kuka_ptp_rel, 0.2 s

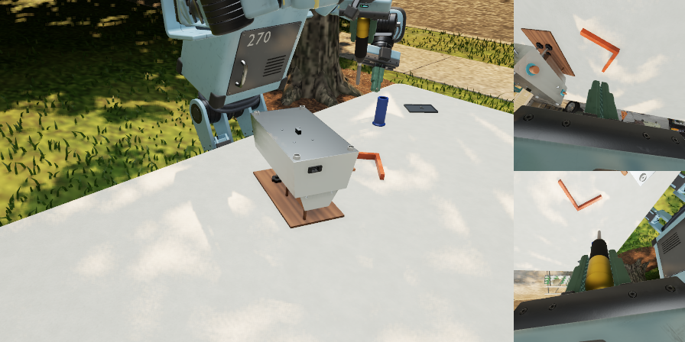R joints 117 27 -75 84 120 -92 125, 478 -51 397, -25 43 -87, -87 -48 1, 31. L joints 63 61 -51 135 67 -64 -152, 411 161 203, 33 -52 -79, 64 74 -21, 2. Torso joints 457. Base. Camera 1072 -947 620, -63 59 -51, 67 74 1

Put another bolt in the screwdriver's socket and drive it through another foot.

R: GRIP(0.1)
L: PTP_REL {A1 2.66, A2 -7.40, A3 -2.49, A4 -0.10, A5 -4.80, A6 -1.29, A7 -3.76}
L: GRIP(0.4)
